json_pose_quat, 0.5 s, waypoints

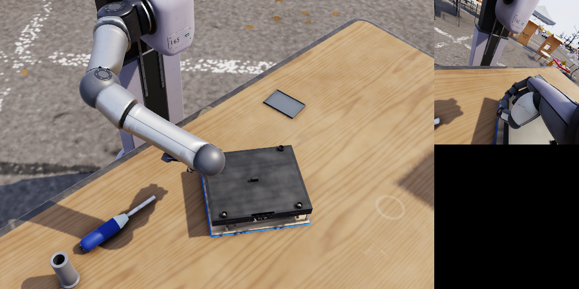R 442 -225 870, -28 -20 -94, -57 82 0, 0, tips 15 33 90, 17 43 92, 6 37 56, -9 35 49. Base. Camera 1006 -647 1788, -48 43 -77, 66 75 1
{"arm": {"position": [0.442, -0.225, 0.870], "rotation": [0.166, 0.297, -0.939, 0.054], "gripper": 0.000, "thumb": [0.015, 0.033, 0.090], "index": [0.017, 0.043, 0.092], "middle": [0.006, 0.037, 0.056], "ring": [-0.009, 0.035, 0.049]}, "base": [0.000, 0.000, 0.000]}

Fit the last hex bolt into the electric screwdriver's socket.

{"arm": {"position": [0.441, -0.225, 0.870], "thumb": [0.015, 0.036, 0.089], "index": [0.016, 0.041, 0.090]}, "base": [0.010, -0.049, 0.000]}
